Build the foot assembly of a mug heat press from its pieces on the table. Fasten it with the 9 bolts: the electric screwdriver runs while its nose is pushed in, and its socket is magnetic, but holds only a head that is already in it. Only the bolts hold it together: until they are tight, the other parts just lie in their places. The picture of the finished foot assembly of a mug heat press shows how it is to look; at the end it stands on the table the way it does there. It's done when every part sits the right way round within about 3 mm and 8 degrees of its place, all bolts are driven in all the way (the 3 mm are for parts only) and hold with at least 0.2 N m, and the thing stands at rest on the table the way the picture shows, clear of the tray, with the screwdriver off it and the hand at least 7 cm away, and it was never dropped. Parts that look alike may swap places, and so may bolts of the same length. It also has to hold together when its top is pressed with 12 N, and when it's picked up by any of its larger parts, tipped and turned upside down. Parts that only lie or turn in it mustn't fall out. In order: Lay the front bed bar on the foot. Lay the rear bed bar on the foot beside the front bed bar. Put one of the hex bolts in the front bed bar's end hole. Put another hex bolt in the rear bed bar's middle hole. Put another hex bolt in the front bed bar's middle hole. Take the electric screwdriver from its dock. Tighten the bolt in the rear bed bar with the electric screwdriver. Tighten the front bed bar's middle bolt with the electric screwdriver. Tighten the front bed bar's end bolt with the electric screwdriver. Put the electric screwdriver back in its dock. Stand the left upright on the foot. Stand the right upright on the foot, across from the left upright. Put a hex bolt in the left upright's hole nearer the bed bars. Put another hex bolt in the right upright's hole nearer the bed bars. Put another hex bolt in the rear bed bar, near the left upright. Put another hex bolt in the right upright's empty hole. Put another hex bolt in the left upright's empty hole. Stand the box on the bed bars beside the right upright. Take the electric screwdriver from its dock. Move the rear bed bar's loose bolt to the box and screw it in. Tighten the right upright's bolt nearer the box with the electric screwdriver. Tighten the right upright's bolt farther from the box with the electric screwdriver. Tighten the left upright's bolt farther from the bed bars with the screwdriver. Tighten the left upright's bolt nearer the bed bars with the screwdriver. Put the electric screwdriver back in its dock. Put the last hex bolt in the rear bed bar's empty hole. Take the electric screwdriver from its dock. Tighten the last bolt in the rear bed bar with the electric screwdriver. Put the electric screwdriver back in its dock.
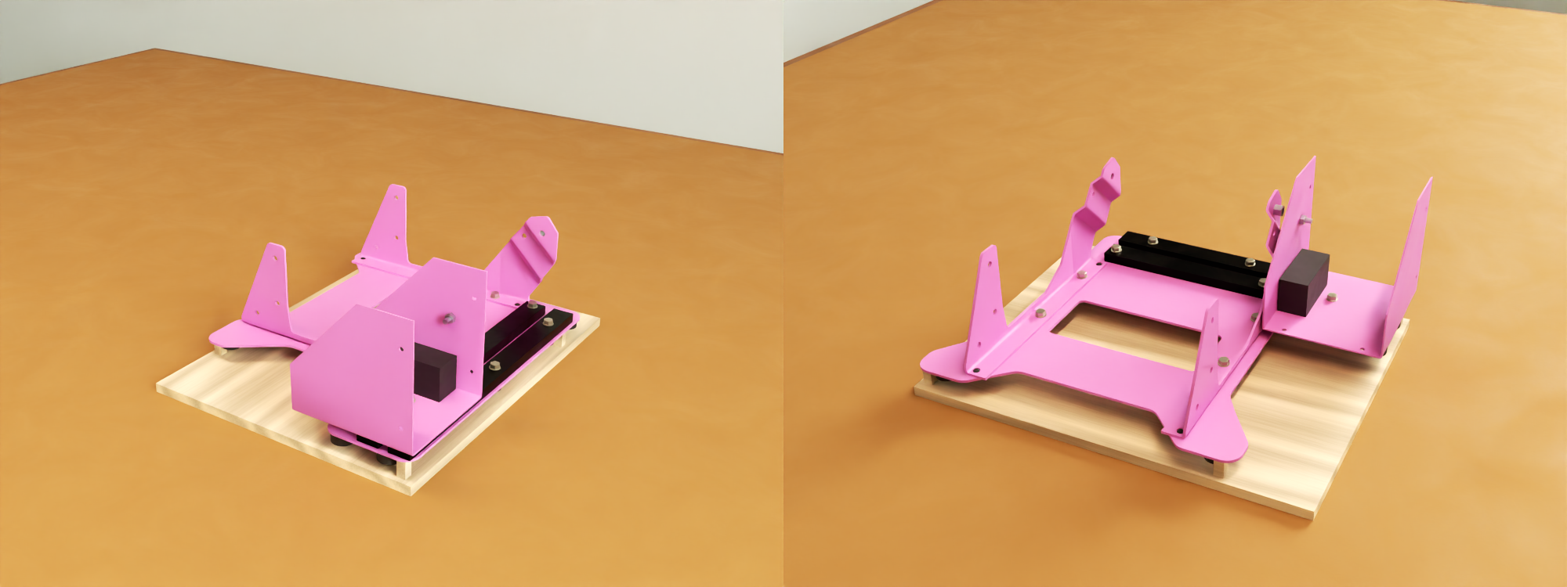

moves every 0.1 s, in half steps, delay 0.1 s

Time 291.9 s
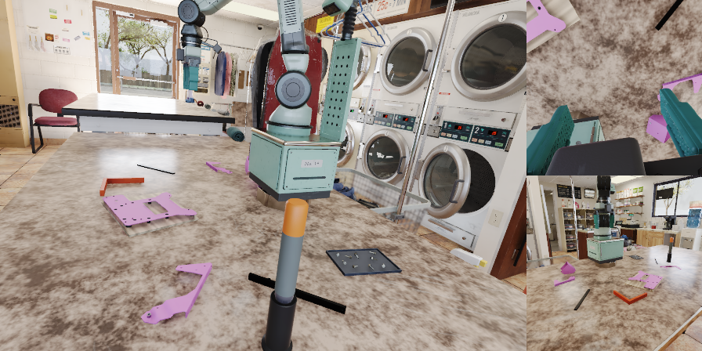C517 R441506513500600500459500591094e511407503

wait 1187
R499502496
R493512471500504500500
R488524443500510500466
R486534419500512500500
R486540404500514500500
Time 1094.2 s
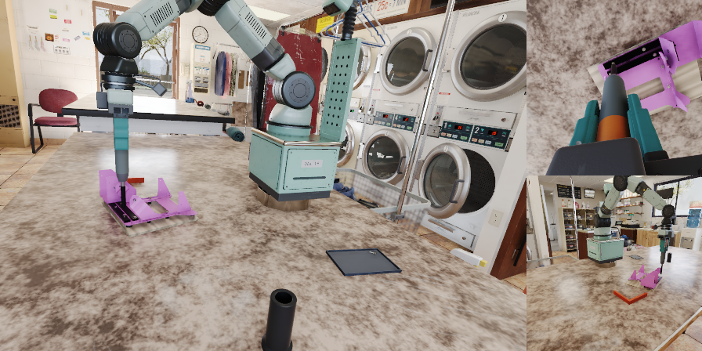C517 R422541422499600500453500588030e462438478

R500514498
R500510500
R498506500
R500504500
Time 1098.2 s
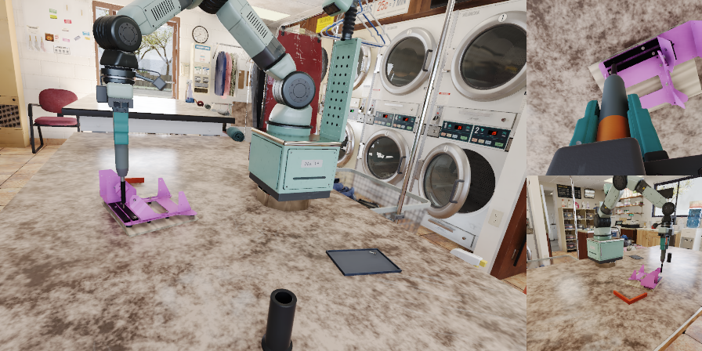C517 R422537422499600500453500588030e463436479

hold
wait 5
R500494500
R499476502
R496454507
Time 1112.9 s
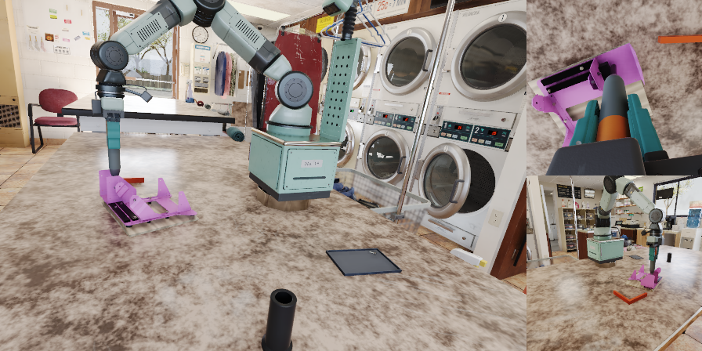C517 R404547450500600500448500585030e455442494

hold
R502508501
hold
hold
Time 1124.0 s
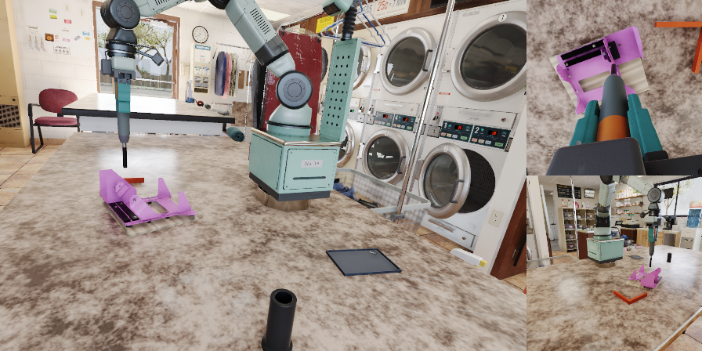C517 R413521449499600499446500584030e469427498

R514536499
R504574501
R500586502
R499576502
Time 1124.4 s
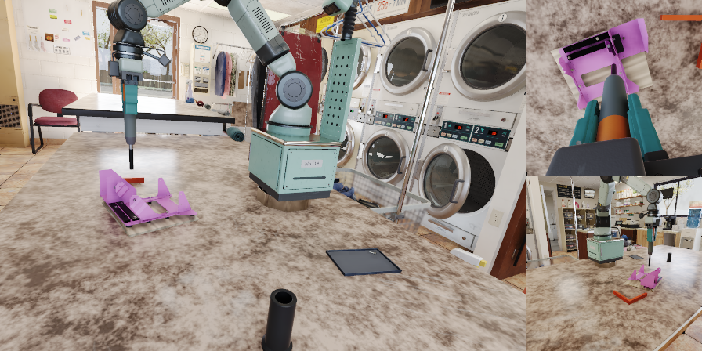C517 R417525449500600500445500583030e469427497

R498558500
R498532500
hold
hold
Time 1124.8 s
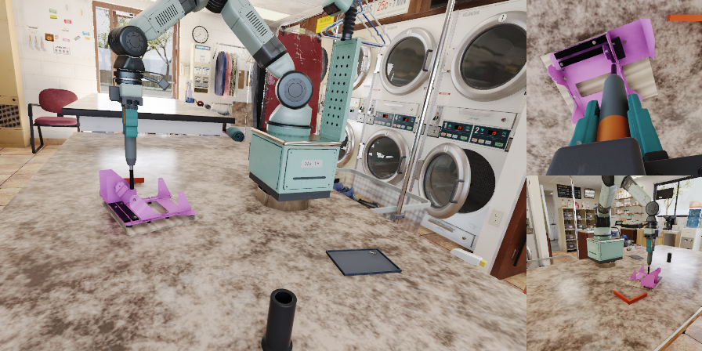C517 R416539449500600500445500583030e464432495

hold
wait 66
R500500500
R500504502
R500506502
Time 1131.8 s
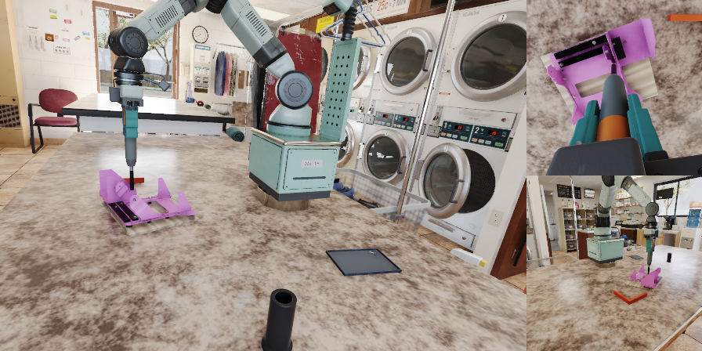C517 R416539449500600499445500583030e464432495

R500508500
R500510498
R502510500
R502510500
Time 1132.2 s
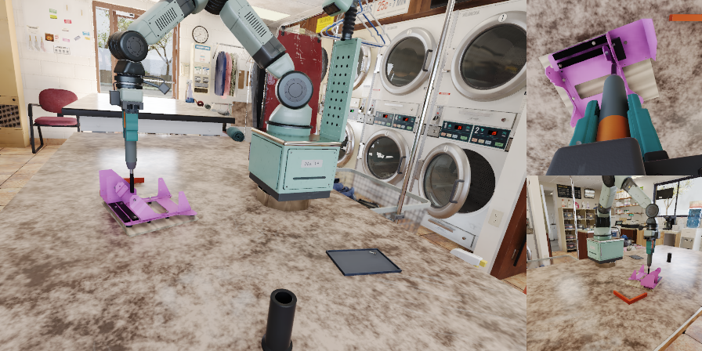C517 R416541449500600499445500583030e463433495

R500510500e492508502
R498510499
R498508500
R500510500
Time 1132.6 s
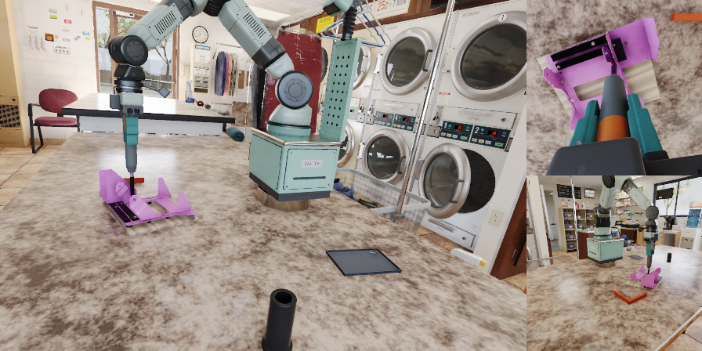C517 R416543449500600500445500583030e462434495

R502510500
R502508500
R500506500
R500504500
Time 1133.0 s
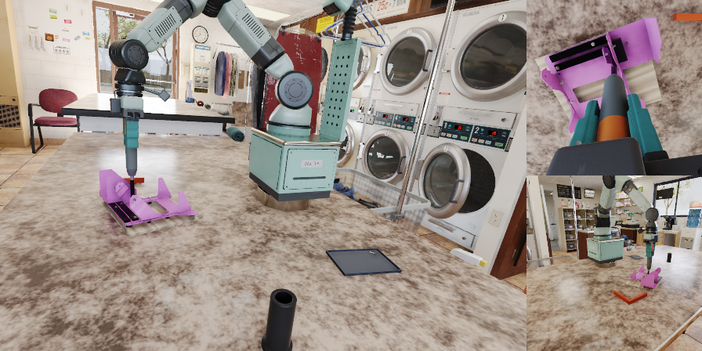C517 R417546449500600500445500583030e461435494

R500504500
R502506500
R502508501
R502510501
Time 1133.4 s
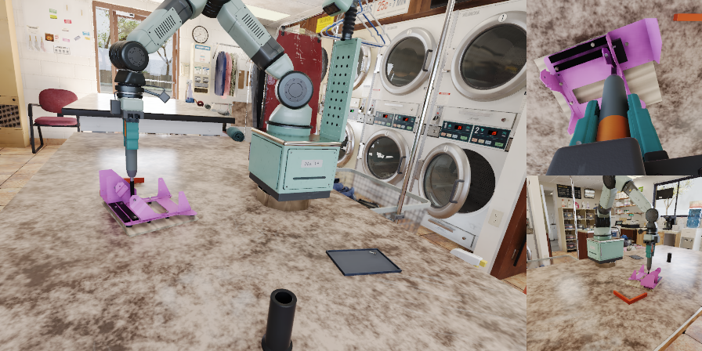C517 R417547449499600499445500583030e461435494

R500510502
R500510502
R500508502
R500508500
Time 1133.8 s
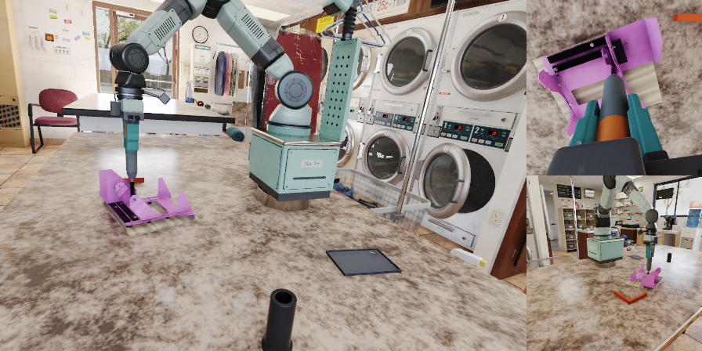C517 R417547449499600499445500583030e460436494

hold
R500508502
hold
hold
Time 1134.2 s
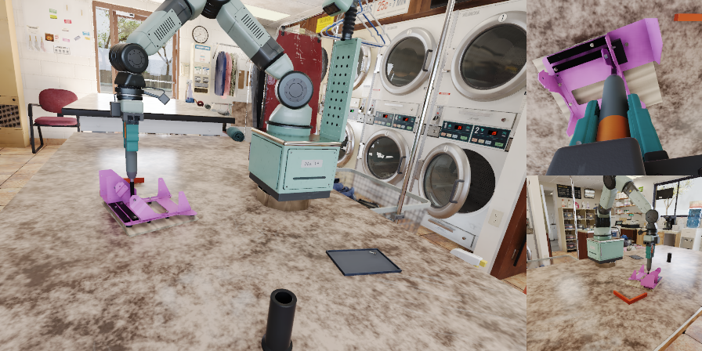C517 R416548449500600499445500583030e460436494

hold
R500508500
hold
hold
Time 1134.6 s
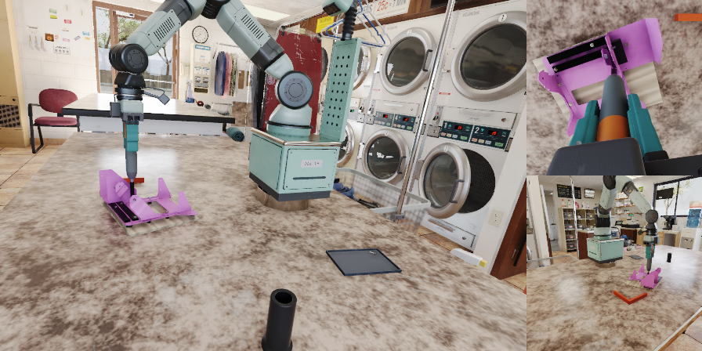C517 R416548449500600499445500583030e460436494

hold
hold
R502508500
hold
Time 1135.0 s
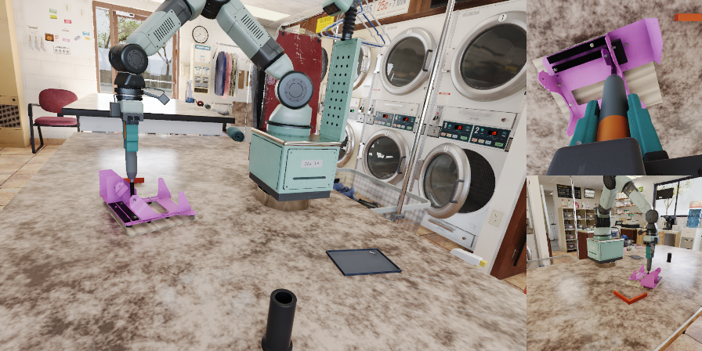C517 R416548449500600500445500583030e460436494

hold
hold
hold
hold
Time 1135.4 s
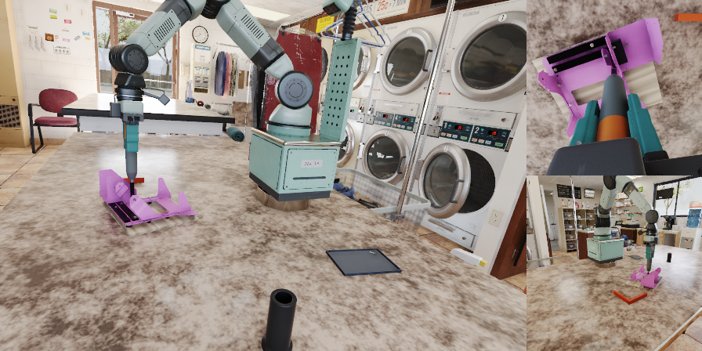C517 R417548449500600500445500583030e460436494

hold
R500508500
hold
hold
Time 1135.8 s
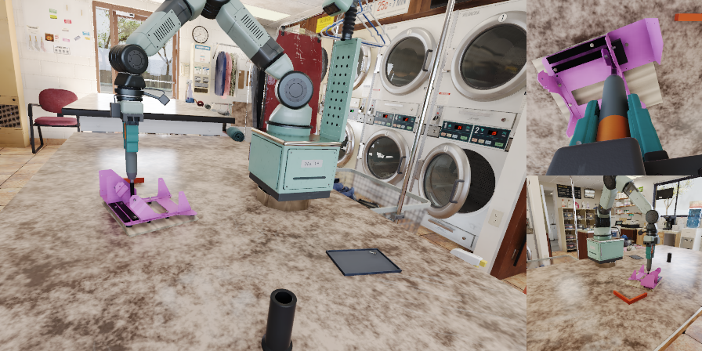C517 R416548449500600500445500583030e460436494

hold
R502508501
hold
hold
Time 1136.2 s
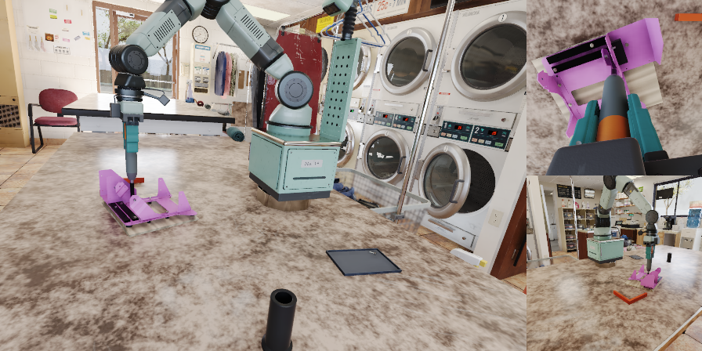C517 R417548449500600500445500583030e460437494

R500508500
hold
hold
R500508502
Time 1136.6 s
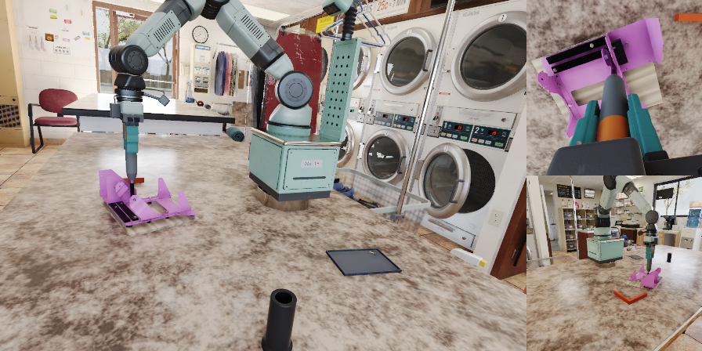C517 R416549449500600500445500583030e460437494

hold
hold
hold
hold
